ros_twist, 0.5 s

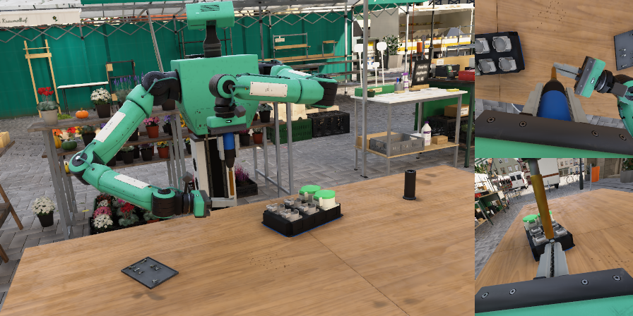R 536 -119 131, 9 99 -15, 100 -9 -1, 3. L 537 -110 287, 0 0 -100, 0 -100 0, 36. Base. Camera 1671 -445 600, -92 29 -27, 32 94 -7

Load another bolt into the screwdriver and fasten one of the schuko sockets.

right_twist: {linear: {x: 0.000, y: 0.000, z: 0.000}, angular: {x: 0.00, y: 0.00, z: 0.00}}
right_gripper: {position: 0.000}
left_twist: {linear: {x: 0.004, y: 0.001, z: -0.017}, angular: {x: 0.00, y: 0.00, z: 0.00}}
left_gripper: {position: 0.000}
cmd_vel: {linear: {x: 0.000, y: 0.000}, angular: {z: 0.000}}
